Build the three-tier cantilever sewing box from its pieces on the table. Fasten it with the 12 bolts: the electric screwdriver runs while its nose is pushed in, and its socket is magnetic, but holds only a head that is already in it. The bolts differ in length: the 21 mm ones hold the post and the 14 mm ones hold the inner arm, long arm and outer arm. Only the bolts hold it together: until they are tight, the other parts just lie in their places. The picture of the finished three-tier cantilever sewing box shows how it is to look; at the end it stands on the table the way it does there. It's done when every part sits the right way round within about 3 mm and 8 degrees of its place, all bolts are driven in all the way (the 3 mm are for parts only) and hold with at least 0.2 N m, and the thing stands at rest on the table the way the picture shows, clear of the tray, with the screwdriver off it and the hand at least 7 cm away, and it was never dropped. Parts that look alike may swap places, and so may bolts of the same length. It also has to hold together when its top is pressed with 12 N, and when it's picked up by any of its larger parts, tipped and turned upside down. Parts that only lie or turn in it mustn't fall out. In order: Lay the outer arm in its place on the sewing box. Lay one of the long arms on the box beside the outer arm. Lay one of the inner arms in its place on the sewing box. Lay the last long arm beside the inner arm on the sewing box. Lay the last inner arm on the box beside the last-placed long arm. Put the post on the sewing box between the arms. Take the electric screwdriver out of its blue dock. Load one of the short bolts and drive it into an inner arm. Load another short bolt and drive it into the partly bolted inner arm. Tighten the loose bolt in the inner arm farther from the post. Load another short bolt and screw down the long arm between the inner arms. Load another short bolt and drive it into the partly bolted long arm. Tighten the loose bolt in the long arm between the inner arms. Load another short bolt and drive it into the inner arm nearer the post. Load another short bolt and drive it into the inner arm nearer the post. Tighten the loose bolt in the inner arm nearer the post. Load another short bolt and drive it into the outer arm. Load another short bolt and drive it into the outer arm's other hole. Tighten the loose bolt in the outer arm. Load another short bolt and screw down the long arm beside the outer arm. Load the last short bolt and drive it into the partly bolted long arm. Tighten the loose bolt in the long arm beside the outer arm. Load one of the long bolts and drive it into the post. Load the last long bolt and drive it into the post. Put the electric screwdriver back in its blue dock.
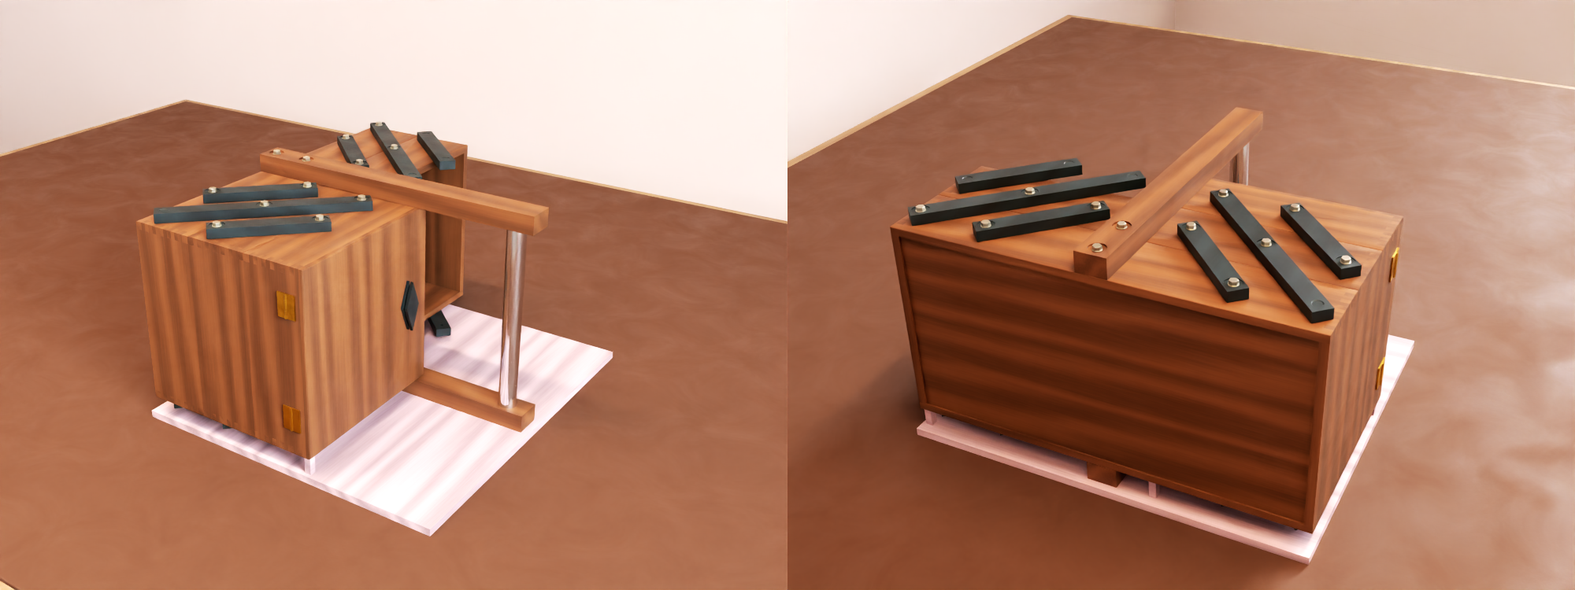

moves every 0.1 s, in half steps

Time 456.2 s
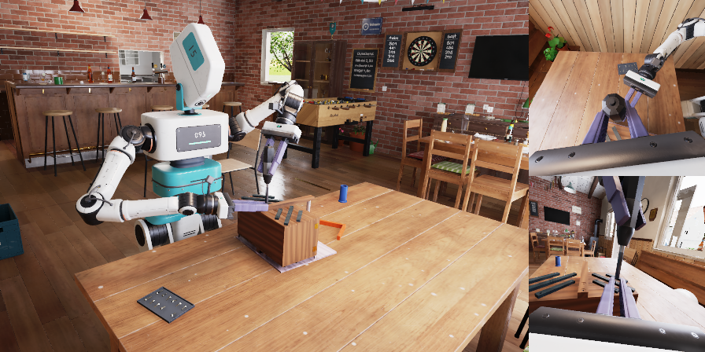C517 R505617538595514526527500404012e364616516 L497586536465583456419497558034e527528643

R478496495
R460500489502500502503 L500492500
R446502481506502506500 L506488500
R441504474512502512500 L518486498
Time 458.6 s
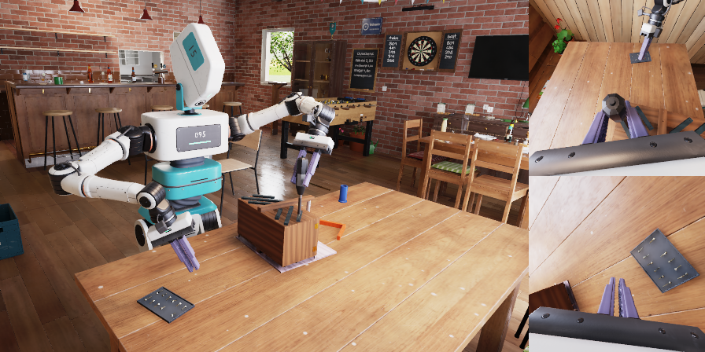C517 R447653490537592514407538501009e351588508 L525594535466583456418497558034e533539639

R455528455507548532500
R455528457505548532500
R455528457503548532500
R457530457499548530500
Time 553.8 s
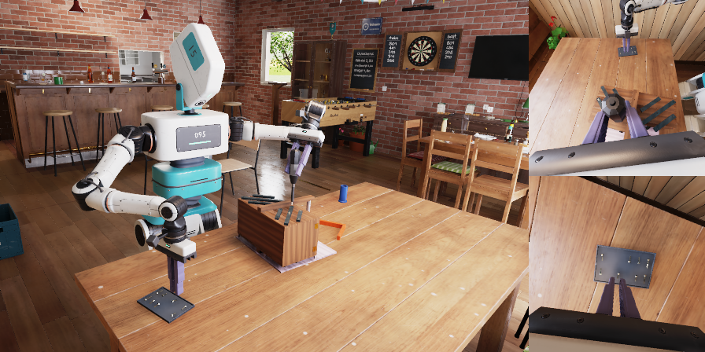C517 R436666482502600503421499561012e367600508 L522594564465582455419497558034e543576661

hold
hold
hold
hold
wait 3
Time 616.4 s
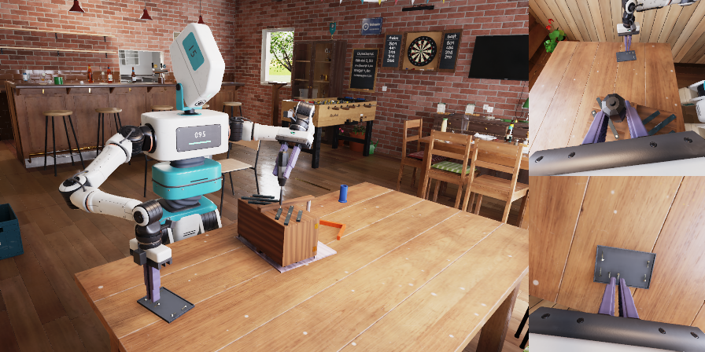C517 R425667471499600496580499439008e357599510 L510595556465582455419497558034e543576653

R502522498 L500506502
R504526498 L500508500
R504524500 L500506500
R502518500 L500502500
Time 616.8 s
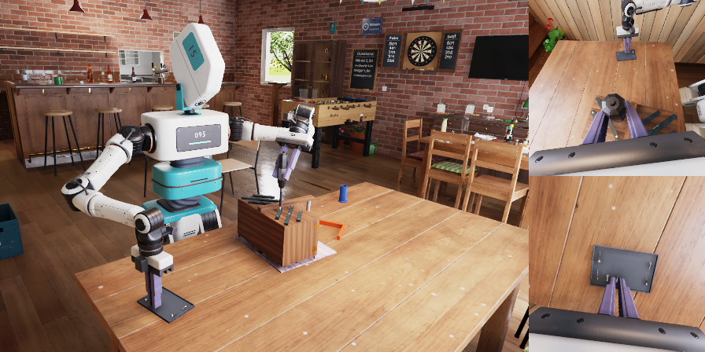C517 R426672471499600496580499440008e358601510 L510597556465582455419497558034e543577654

R498512500
R498506498500502502500
hold
R500502500
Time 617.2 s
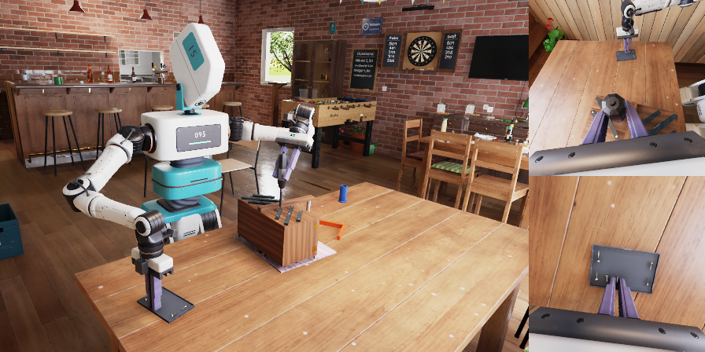C517 R425673470498600496579499439008e359602510 L510597556465582455419497558034e543577654

R498504500
R498504500500500500503
R498504500500500500503
R498504500500500500492
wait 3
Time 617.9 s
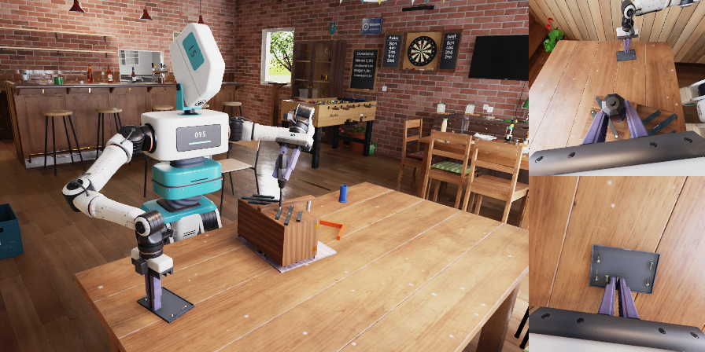C517 R425673470498600496579499439007e359602510 L510597556465582455419497558034e543577654

hold
hold
hold
hold
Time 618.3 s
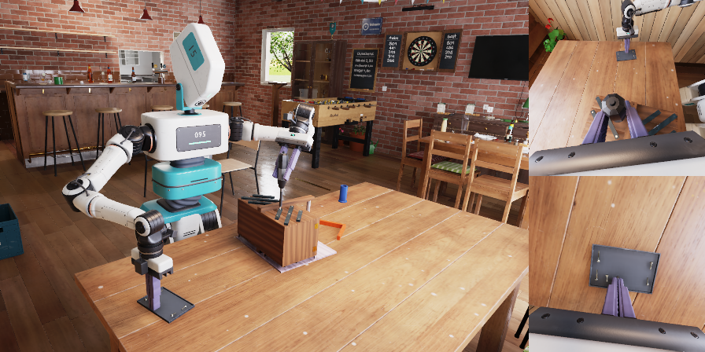C517 R425673470498600496579499439001e359602510 L510597556465582455419497558034e543577654

hold
hold
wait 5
Re496484494
hold
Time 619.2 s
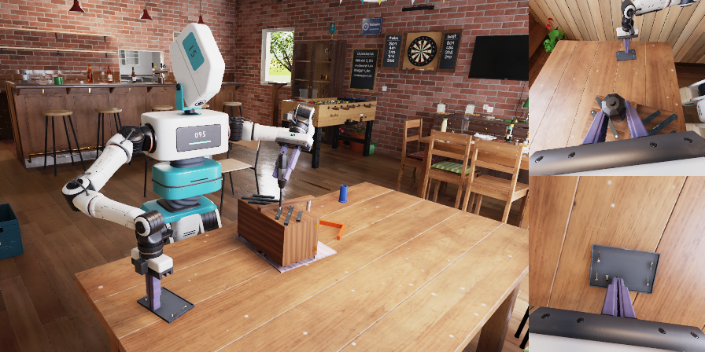C517 R425673470498600496579499439002e359601510 L510597556465582455419497558034e543577654

L500498500
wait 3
R500504500
R500498500 L500500500
R500488500
R504466502500500498500 L500504500
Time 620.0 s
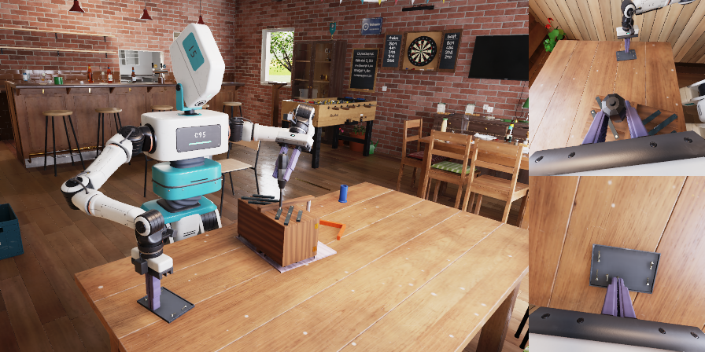C517 R425673470498600496579499439002e358599509 L510597556465582455419497558034e543578654

R508450508500502494500 L500506502
R519448523504506486500 L500506502
R531452535509510478500 L498506500
R541458543511512472500 L498508500
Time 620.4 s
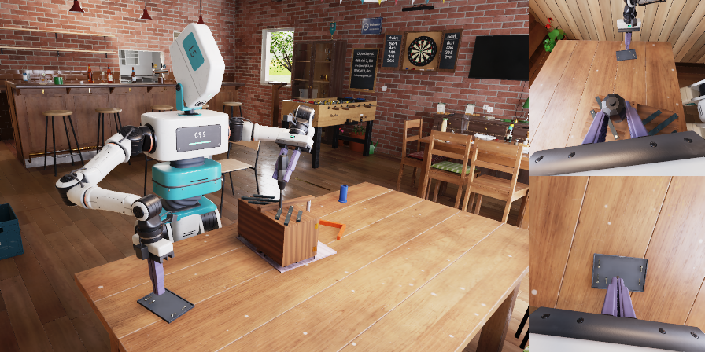C517 R429662475508600499576493435002e354597509 L510598556465582455418497558034e543578655

R545462545513514468500
R547464547513514468500 L500508500
R547464549515514468500
R547464549515514468500
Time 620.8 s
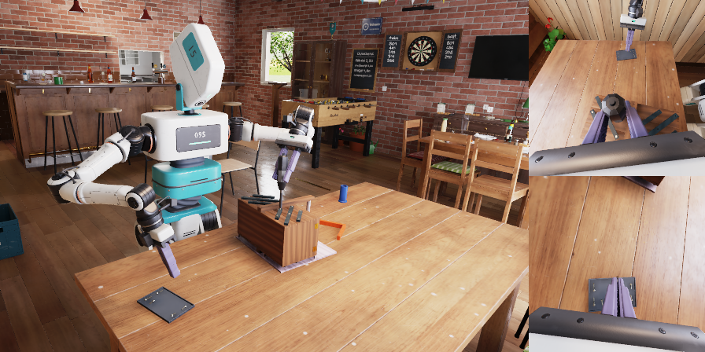C517 R439653485531595506566483427002e347596511 L510598556465582455419497558034e543578655

R545464549517514468500
R547464549517512468500
R547462547517512468500
R545462547519512470500 L500508500
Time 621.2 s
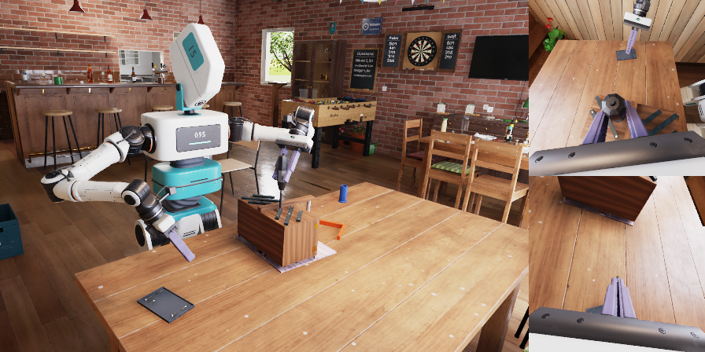C517 R449645496553584512553478418002e341596514 L510598556465582455418497558034e543578655

R545462547519510470500
R545460547519510468500
R543460547521510469500
R543460547521510471500
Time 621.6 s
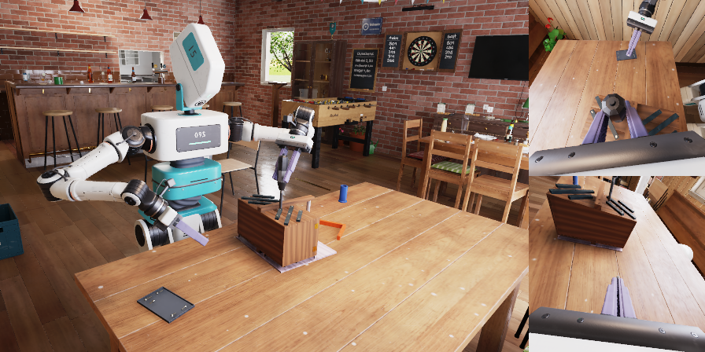C517 R458636506572567519542480411002e336597517 L510599556465582455418497558034e543579655

R543460547521508471500 L498508498
R543460549521506471500
R543458547521506471500 L500508500
R541458547523506471500 L500508500
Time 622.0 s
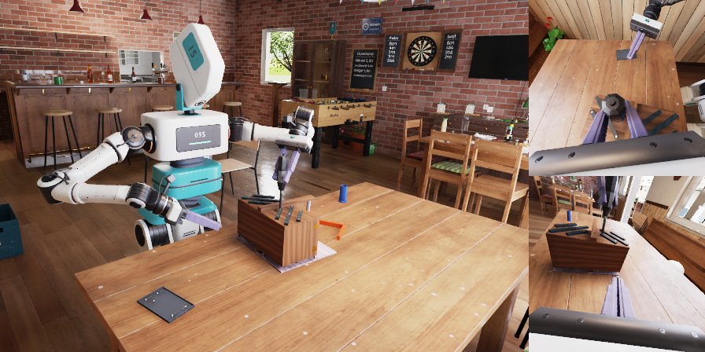C517 R467627516585547523533487406002e335601520 L510599556465582455418497558034e543578655

R541458547523506471500
R541458545523506471500
R539458545523504473500
R531466537517502478500
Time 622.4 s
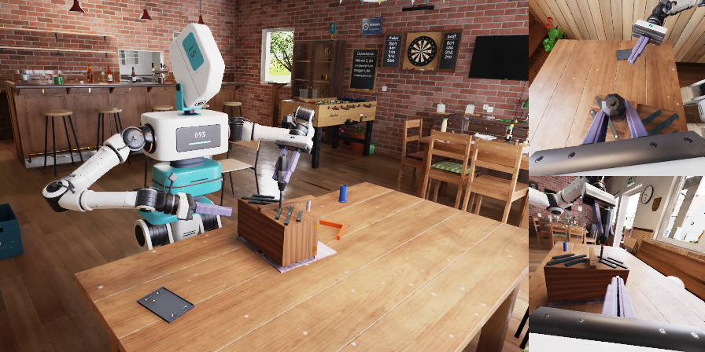C517 R476618527594523526527497404002e337609523 L510599556465582455418497558034e543579655

R521478525512502484500
R512488512 L498508500
R504496504502500496500
L500508500
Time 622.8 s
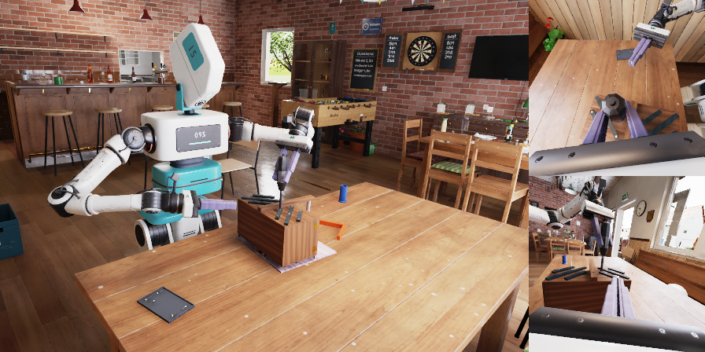C517 R478614530595515526526500403002e339613525 L510599556465582455418497558034e543579655

hold
L500508500
hold
hold
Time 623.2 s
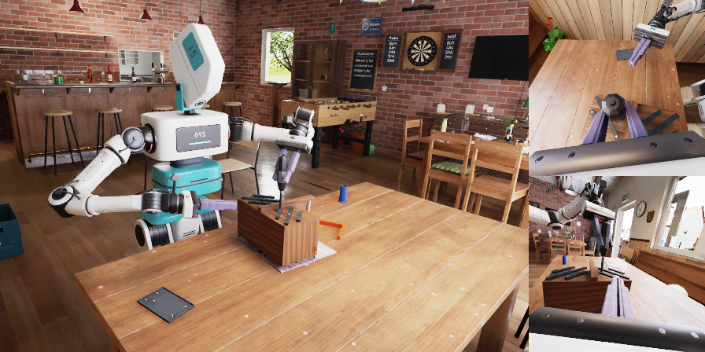C517 R478614530596514526526500403002e339614525 L510599556465582455418497558034e543579655

hold
L500508500
hold
hold
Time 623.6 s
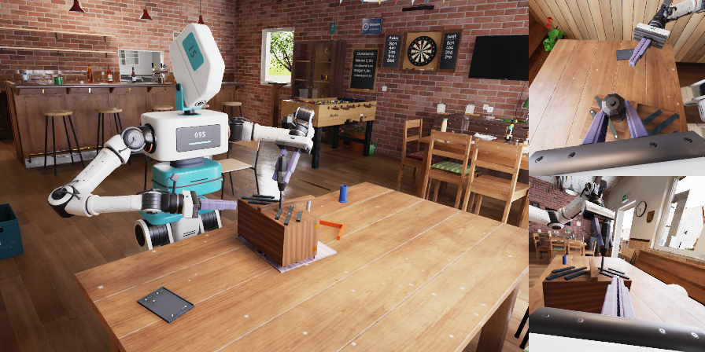C517 R478614530596515526526500403002e339614525 L510599556465582455418497558034e543579655

L500508500
hold
L498510500
hold
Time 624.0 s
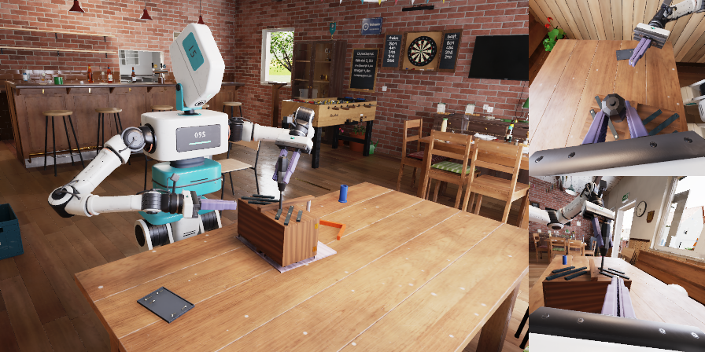C517 R478614530596515526526500403002e339614525 L510600556465582455418497558034e543579655

hold
hold
hold
L500508500
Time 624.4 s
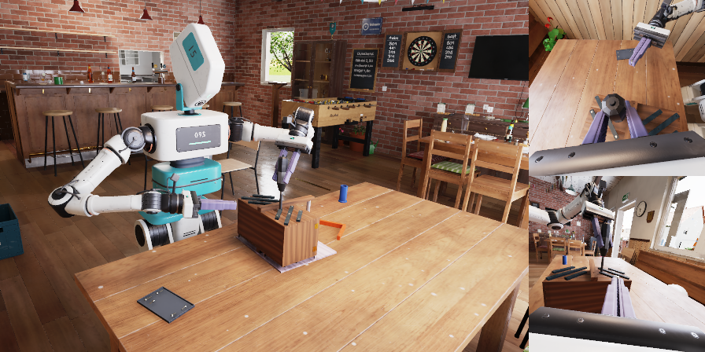C517 R478614530596515526526500403002e339614525 L510600556465582455418497558034e543579655

hold
hold
hold
L500510498
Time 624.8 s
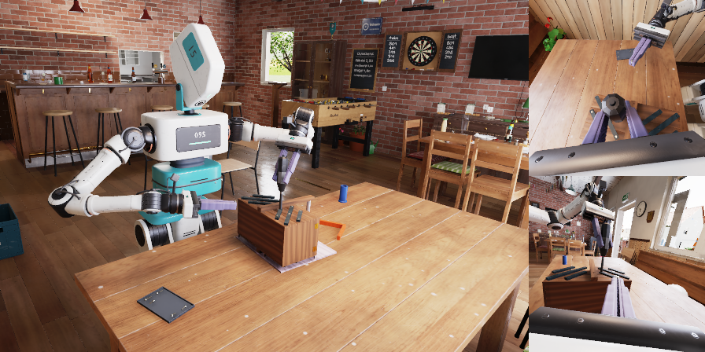C517 R478614530596515526526500403002e339614525 L510600556465582455418497558034e543579655

hold
hold
hold
hold
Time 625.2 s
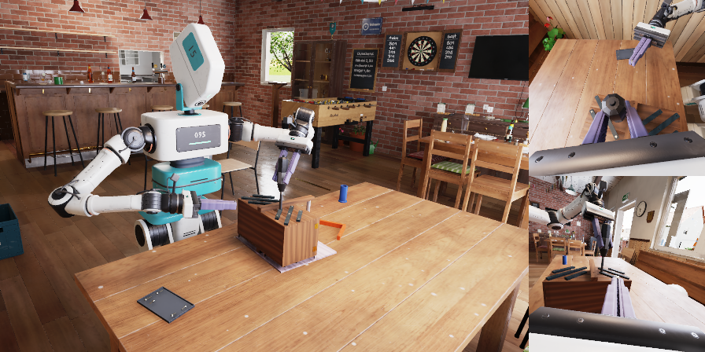C517 R478614530596515526526500403002e339614525 L510600556465582455418497558034e543579655

hold
hold
hold
L498510500
